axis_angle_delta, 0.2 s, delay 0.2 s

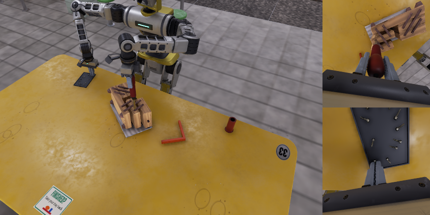R 269 -356 15, 0 0 -100, 23 -97 0, 2. L 512 171 329, 0 0 -100, -94 -34 0, 34. Base. Camera 1148 668 1008, -60 -32 -73, -47 88 0

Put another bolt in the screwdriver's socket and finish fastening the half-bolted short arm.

right position: 0.0 -0.1 0.9; rotation: -0.82 0.54 -0.20 0.1; gripper: 0.0
left position: 0.0 0.0 -0.2; rotation: -0.97 0.17 0.17 0.1; gripper: 0.0
base: 0.0 0.0 0.0
